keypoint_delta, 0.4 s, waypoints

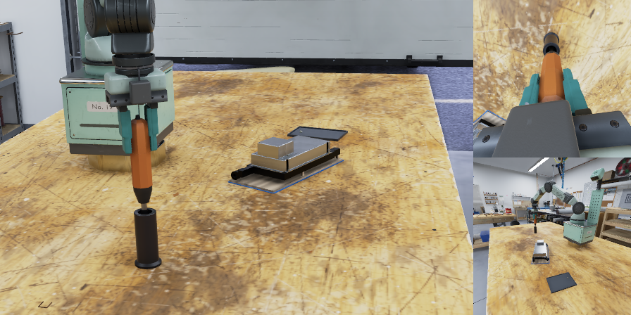R -173 349 1206, 1 100 -1, -94 0 -33, 32. Camera 570, -1 30 95, 100 2 0

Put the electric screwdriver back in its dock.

R501503500469501489530500510
